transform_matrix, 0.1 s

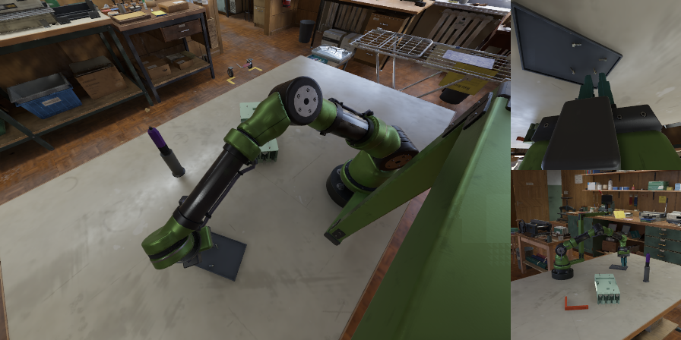R 217 481 33, 20 -10 -98, 45 89 0, 13. Camera 31 449 536, 41 -41 -81, -71 -71 0
matrix: -0.871 0.449 0.198 0.217 0.438 0.894 -0.098 0.481 -0.221 0.002 -0.975 0.033; gripper: 0.013

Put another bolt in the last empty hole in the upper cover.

matrix: -0.871 0.449 0.198 0.221 0.438 0.893 -0.099 0.479 -0.222 0.001 -0.975 0.024
